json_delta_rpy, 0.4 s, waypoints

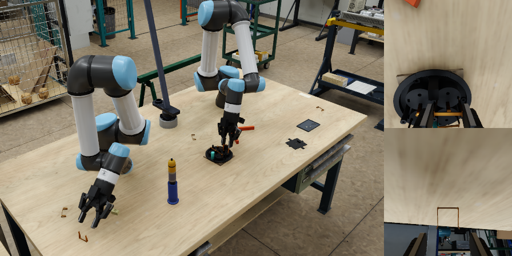R 407 -721 66, 24 -72 -65, 95 31 0, 53. L 417 15 80, 11 -28 -95, 99 1 12, 35. Camera 1393 -1133 1067, -62 59 -52, 68 73 0

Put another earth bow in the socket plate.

{"right": {"position": {"x": 0.2, "y": 0.0, "z": 0.0}}, "left": {"position": {"x": -0.9, "y": -3.4, "z": -1.4}, "rotation": {"roll": 4.7, "pitch": 0.0, "yaw": 0.0}, "grip": 0.31}}
